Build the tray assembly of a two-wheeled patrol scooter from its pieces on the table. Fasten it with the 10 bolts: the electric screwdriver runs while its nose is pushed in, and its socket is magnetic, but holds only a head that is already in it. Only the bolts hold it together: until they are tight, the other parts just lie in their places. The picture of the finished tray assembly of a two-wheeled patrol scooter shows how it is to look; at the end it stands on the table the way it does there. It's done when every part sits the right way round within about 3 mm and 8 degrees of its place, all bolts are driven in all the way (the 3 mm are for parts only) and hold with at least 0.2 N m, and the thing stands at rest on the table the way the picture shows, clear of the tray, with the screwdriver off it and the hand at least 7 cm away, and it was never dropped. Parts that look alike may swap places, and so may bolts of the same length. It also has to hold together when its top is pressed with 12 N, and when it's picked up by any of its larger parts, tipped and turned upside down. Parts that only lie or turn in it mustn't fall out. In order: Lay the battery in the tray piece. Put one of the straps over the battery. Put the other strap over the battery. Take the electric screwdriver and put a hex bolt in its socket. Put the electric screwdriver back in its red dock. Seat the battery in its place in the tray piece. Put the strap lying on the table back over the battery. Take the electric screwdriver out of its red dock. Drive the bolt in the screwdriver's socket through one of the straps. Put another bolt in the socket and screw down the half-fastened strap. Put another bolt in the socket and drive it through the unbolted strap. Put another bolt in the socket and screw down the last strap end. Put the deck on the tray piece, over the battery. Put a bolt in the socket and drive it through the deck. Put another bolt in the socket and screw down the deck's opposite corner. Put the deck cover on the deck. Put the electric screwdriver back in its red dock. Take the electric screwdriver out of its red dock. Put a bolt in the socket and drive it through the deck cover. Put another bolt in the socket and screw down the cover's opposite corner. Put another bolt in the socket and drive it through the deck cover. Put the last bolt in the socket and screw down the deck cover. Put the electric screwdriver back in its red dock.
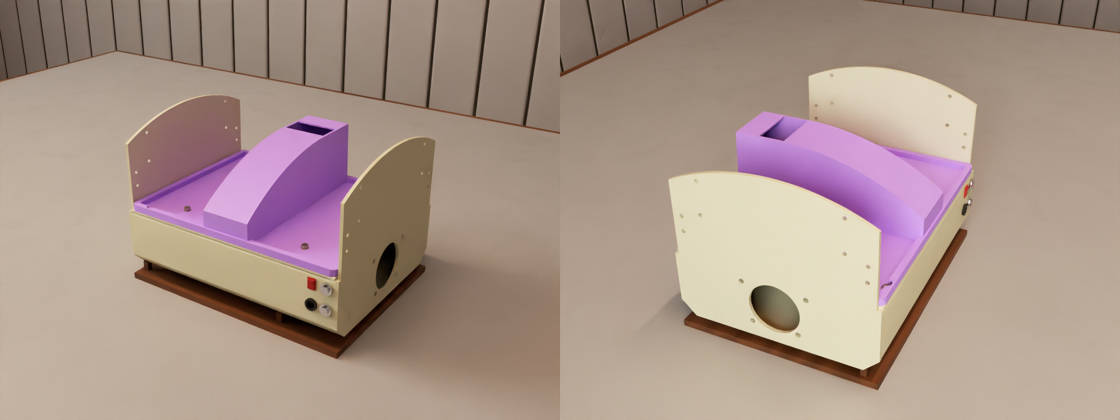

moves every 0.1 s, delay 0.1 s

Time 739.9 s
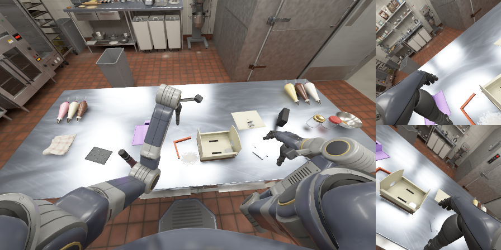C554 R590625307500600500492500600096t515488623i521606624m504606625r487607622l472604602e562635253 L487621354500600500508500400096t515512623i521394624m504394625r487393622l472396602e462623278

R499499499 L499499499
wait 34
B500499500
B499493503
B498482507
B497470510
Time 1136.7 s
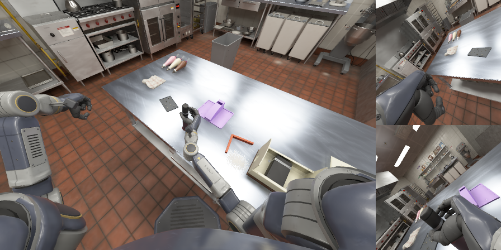C554 R498631366444508582582494557048t515515625i521578626m504578625r487579622l473581610e549636246 L393606339499599514508514401003t518466606i518440608m506456574r490460566l479461560e395613252

hold
Rl500501500
hold
Rt500492500i500507500m500507500r500507500l500505500
Rt500491500i500509500m500509500r500508500l500506499
Rm500507500
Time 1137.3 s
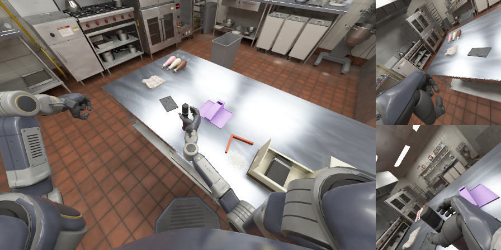C554 R498631366444508582582494557062t515508625i521585626m504586625r487586622l472588610e549636246 L393606339499599514508514401003t518466606i518440608m506456574r490460566l479461560e395612252

Rl500503499
hold
hold
hold
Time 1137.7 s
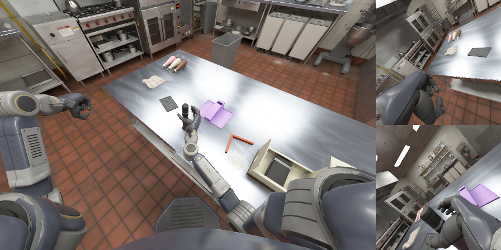C554 R498631366444508582582494557072t515503625i521590626m504590625r487590622l472591608e549636246 L393606339499599514508514401003t518466606i518440608m506456574r490460566l479461560e395612252

hold
hold
hold
hold
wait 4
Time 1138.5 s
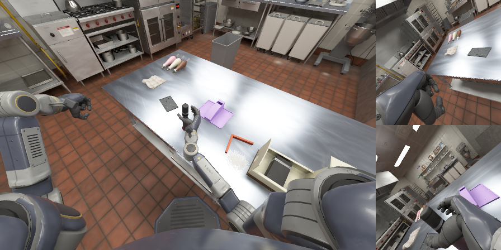C554 R498631366444508582582494557072t515503625i521590626m504590625r487590622l472592608e549636246 L393606339499599514508514401003t518466606i518440608m506456574r490460566l479461560e395612252

hold
hold
hold
hold
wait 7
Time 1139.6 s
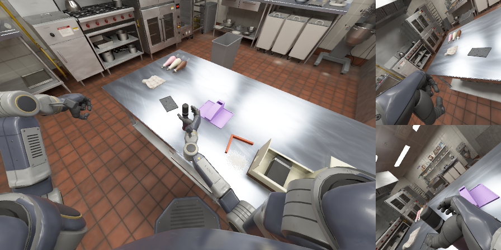C554 R498631366444508582582494557072t515503625i521590626m504590625r487590622l472592608e549636246 L393606339499599514508514401003t518466606i518440608m506456574r490460566l479461560e395612252

hold
hold
hold
hold
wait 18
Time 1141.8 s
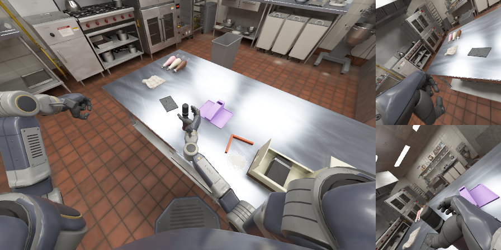C554 R498631366444508582582494557072t515503625i521590626m504590625r487590622l472592608e549636246 L393606339499599514508514401003t518466606i518440608m506456574r490460566l479461560e395612252

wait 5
R502500499
R504500495
R508499489
R512496482
R515493478
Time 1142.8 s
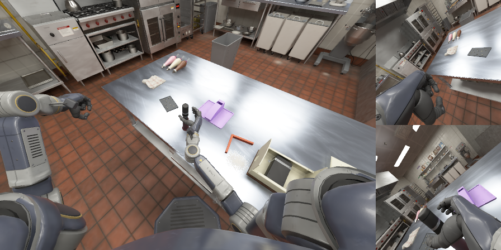C554 R501630361444509582582494557072t515503625i521590626m504590625r487590622l472592608e554636243 L393606339499599514508514401003t518466606i518440608m506456574r490460566l479461560e395612252

R515483478
R514472481
R512464489498497499500
R511461497495494497500
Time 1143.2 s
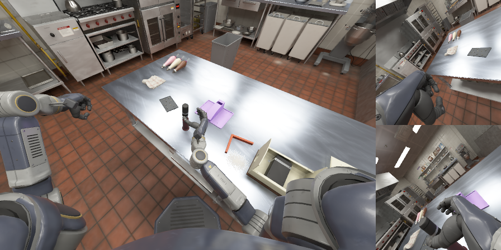C554 R507619354443510581581494558072t515503625i521590626m504590625r487590622l472592608e562635239 L393606340499599514508514401003t518466606i518440608m506456574r490460566l479461560e395612252

R509467502493490495500
R508476506493488493500
R508481508493488493500
R508482507492487493500
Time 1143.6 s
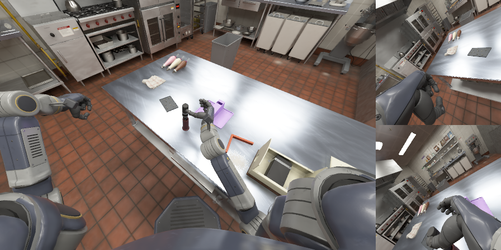C554 R510608356432524569570495571072t515503625i521590626m504590625r487590622l472592608e557636241 L393606340499599514508514401003t518466606i518440608m506456574r490460566l479461560e395612252

R506483507492485491500
R504485508492483489500
R504486508492482488500
R502487507491479485500
